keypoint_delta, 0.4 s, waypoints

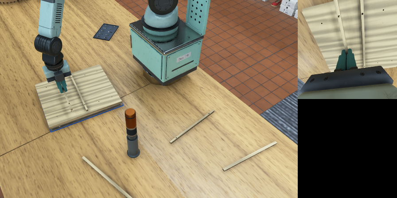R -366 835 852, 1 100 0, 89 -1 45, 6. Camera 912, 0 73 69, 100 1 0

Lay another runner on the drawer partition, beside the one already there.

R500513499504500502496500498
